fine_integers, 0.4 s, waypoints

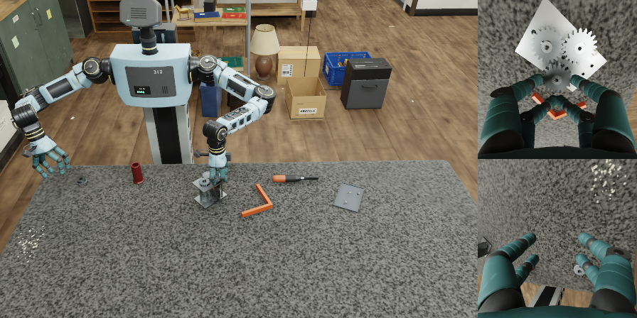R 503 -309 206, 23 28 -93, -12 -94 -32, 59, tips 19 -38 131, 19 38 131, -19 38 131, -19 -38 131. L 463 287 123, 1 5 -100, -98 18 0, 36, tips 18 25 130, 19 -27 131, -19 -6 130, -19 4 130. Base. Camera 1596 346 1146, -77 1 -63, 2 100 0
50347,-30911,20565,-28081,2288,-3069,5925,1859,-3773,13108,1857,3772,13116,-1857,3755,13090,-1857,-3763,13077,46308,28702,12252,-19881,23796,466,3616,1795,2515,13001,1857,-2722,13084,-1857,-554,13032,-1857,387,13050,0,0,0

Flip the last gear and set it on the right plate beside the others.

50342,-30932,20561,-28075,2291,-3064,5923,1859,-3749,13109,1857,3799,13117,-1857,3848,13092,-1857,-3754,13079,46306,28551,12412,-19581,23441,1466,2134,1827,156,12128,1957,1226,11184,-1857,2737,10632,-1857,-2991,10462,0,-16,0
